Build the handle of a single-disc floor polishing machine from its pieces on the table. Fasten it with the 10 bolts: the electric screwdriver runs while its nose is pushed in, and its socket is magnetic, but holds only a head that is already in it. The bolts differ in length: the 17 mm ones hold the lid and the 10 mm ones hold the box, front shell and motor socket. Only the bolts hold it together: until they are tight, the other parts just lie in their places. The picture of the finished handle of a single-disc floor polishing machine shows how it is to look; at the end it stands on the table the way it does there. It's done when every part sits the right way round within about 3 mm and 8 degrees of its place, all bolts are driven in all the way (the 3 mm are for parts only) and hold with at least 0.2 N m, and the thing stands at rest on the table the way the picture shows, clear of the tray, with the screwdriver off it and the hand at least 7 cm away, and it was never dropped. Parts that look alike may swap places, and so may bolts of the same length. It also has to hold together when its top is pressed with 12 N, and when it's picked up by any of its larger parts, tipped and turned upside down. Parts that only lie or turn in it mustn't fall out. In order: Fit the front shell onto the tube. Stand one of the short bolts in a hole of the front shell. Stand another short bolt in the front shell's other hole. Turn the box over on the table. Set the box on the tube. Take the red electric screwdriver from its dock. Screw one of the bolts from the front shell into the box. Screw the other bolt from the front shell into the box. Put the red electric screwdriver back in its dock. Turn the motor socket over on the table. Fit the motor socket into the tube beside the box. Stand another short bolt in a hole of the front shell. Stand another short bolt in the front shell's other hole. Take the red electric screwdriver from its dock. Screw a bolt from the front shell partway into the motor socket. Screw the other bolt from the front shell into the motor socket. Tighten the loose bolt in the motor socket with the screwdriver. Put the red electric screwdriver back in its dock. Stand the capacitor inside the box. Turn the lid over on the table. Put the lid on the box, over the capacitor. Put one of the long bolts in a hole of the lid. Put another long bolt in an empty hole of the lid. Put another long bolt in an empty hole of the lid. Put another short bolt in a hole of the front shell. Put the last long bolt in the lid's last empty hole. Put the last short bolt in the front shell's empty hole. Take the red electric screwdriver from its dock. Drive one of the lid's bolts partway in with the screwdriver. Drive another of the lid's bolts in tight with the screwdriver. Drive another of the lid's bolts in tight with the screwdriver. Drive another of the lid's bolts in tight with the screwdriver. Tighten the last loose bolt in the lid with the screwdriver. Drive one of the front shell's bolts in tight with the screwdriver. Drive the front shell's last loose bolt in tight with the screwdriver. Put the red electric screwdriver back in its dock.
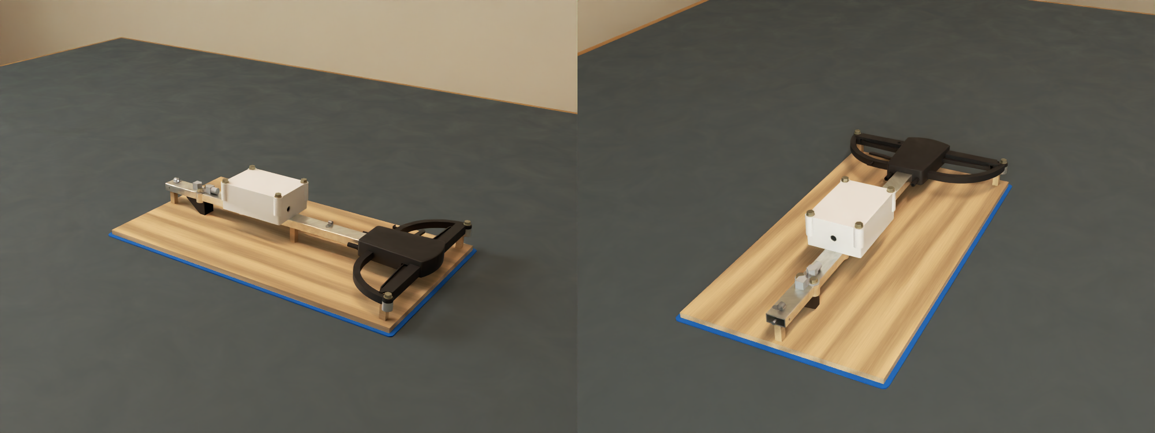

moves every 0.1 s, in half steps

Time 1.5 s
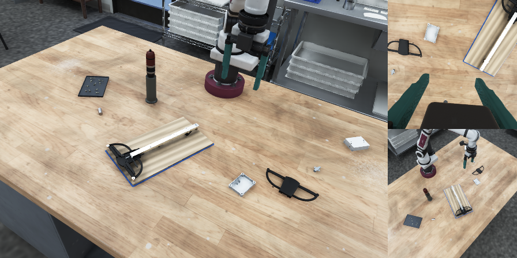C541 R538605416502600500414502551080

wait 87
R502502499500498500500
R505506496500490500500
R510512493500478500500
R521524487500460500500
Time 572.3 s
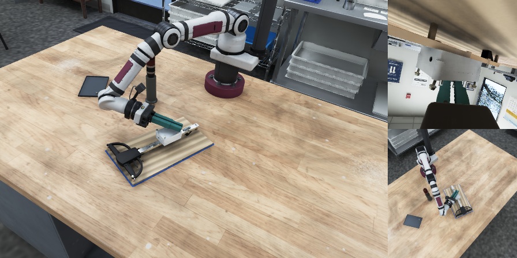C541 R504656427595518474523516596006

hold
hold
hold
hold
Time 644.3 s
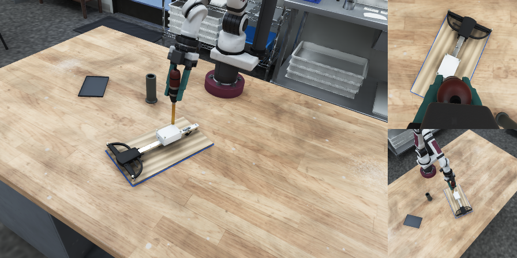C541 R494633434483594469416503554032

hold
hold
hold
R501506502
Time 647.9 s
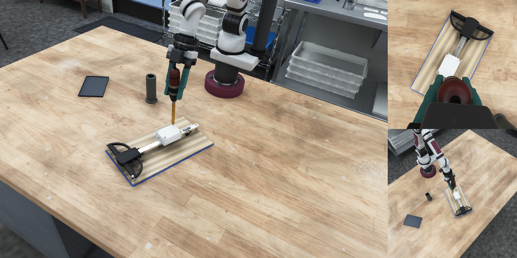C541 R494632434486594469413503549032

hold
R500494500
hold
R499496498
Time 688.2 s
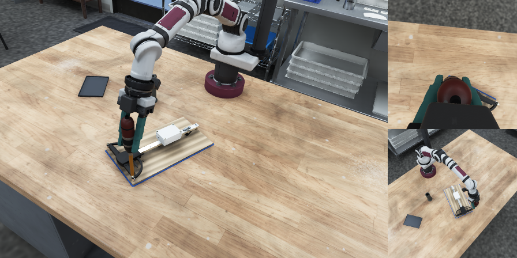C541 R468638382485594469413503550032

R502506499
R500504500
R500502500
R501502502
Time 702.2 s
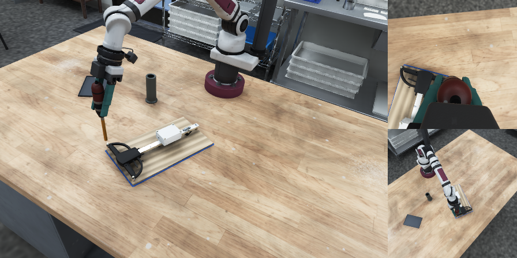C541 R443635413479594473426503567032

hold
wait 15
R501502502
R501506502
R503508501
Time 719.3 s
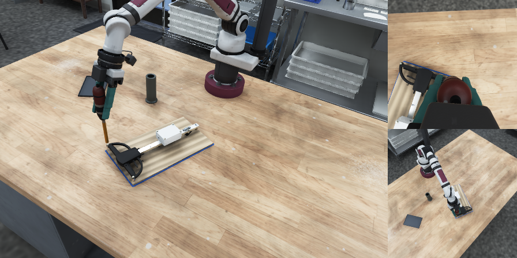C541 R444637413480594472422503563032

R503474501500502500500
R505462515500508500500
R509450535500516500500
R518444562500526500500
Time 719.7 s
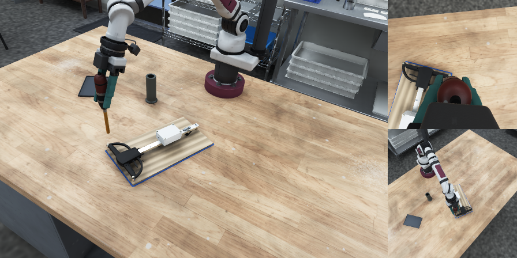C541 R445629418478594473428503569032

R525446584500536500500
R531452597502544499500
R535458602503548497500
R538464605503548497500
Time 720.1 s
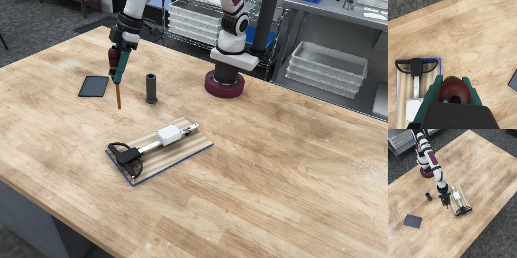C541 R452619438470593480452503588032

R536468606501548497500
R537472608502550499500
R540476611504552499500
R540484611503550497500
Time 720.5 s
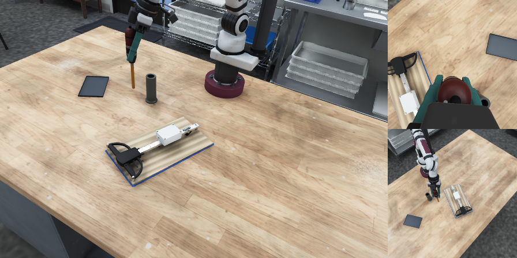C541 R461614460465593492485504599032

R537494610503550497500
R534500605502548499500
R532504595502544499500
R528508581502538499500
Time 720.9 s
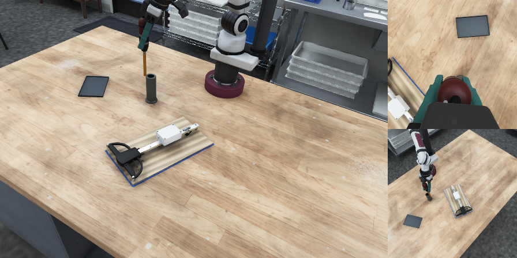C541 R468614480465594502517504598032

R523510566504532499500
R516514543504520499500
R509516522501510497500
R502512508
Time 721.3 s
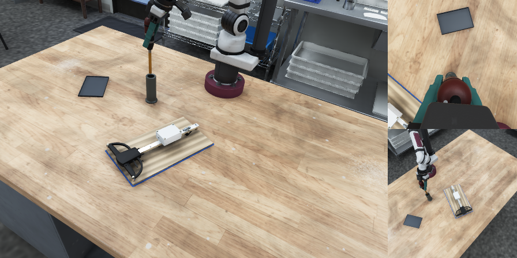C541 R471617488466594508529503596032

R501504502
hold
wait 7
R500504500
R502510499
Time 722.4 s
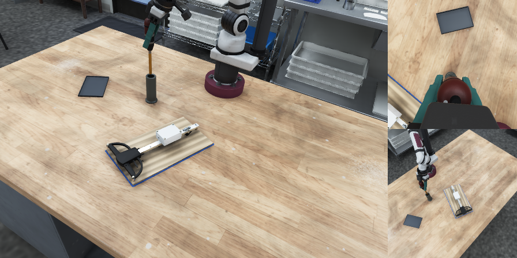C541 R471618488467594508529503596032

R503520501
R503530501
R503538501
R502544499
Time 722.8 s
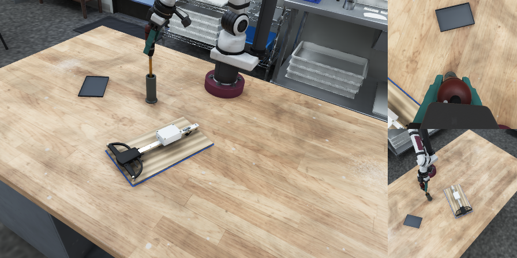C541 R471624488467594508530503596032

R502548499
R500552500
R500552500
R501552502
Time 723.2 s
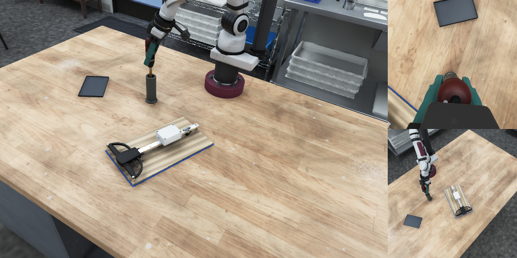C541 R471635488467594508529502596032

R501546502
R498540501
R500528500
R503518501
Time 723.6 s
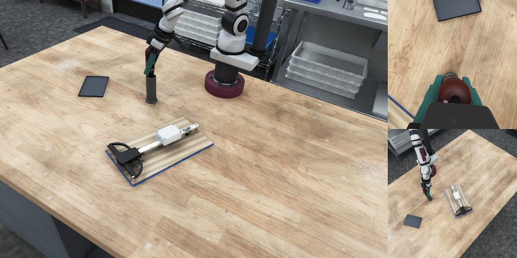C541 R471644488467594508529503596032

R502510499
R500506500
R500504500
R500504500
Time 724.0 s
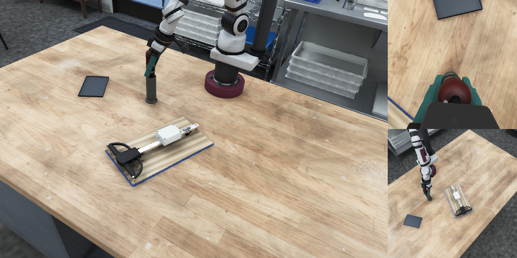C541 R471646488467594508529503596032

R500504500
R500502500501500502500
hold
hold
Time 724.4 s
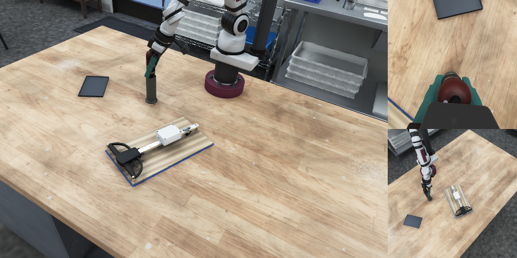C541 R471646488466594508529503596032

hold
R498502501500500500524
hold
hold
hold
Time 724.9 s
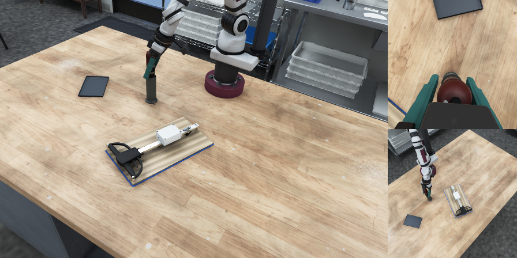C541 R471647488466594508529503596055

hold
hold
R502500499
R508498498
R514494498
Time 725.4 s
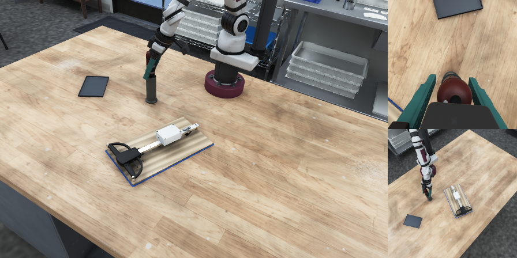C541 R472646488466594508529503596056

R522490495
R529490491
R532488488
R538486488
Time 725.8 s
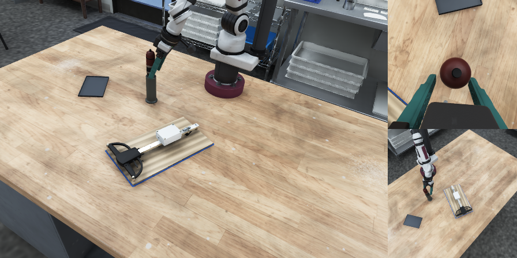C541 R477644486466594508529503596056

R542484487
R541486489
R525492494
hold
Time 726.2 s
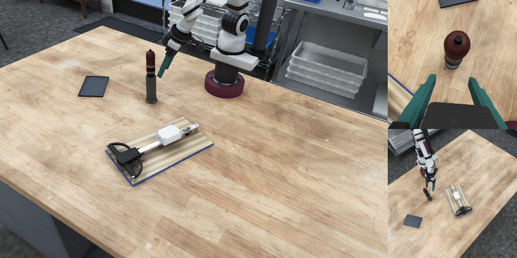C541 R485641484465594508529503596056

hold
hold
hold
hold
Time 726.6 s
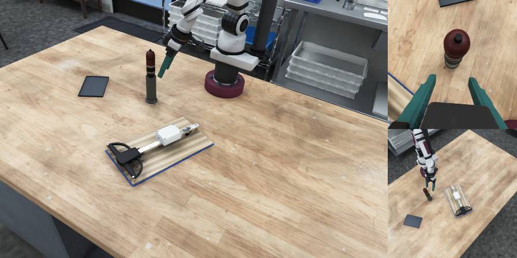C541 R485641484466594508529503596056

hold
hold
hold
hold
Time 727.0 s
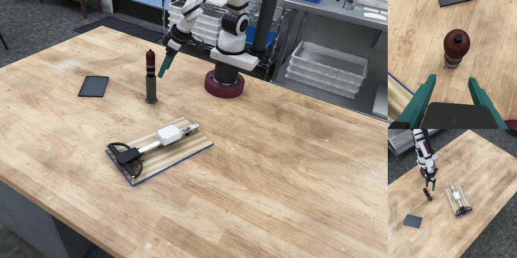C541 R485641484466594508529503596056

hold
hold
hold
hold
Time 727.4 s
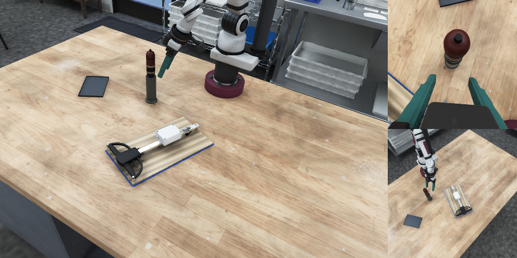C541 R485641484466594508529503596056

done
